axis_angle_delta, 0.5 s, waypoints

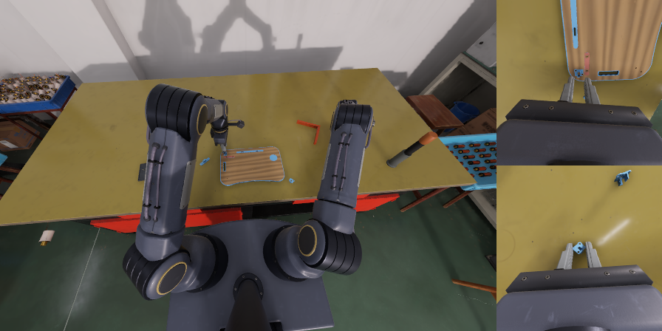R 535 -545 16, -20 -28 -94, -81 59 0, 24. L 538 66 75, 0 0 -100, -99 13 0, 19. Base. Camera 41 -8 717, 51 -4 -86, -9 -100 0

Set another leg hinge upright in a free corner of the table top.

right position: -0.1 0.0 1.9; rotation: 0.78 -0.57 -0.24 4.2; gripper: 2.2
left position: 0.0 0.0 0.0; rotation: -0.16 -0.97 0.20 0.1
